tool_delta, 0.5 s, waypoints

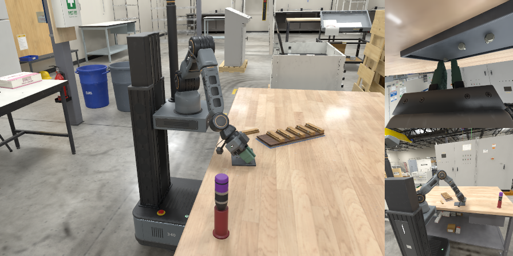R 216 586 1091, 64 71 -29, 42 0 91, 13. Base. Camera 616, -1 38 92, 100 3 0

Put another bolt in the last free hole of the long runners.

R501505499 B500500500
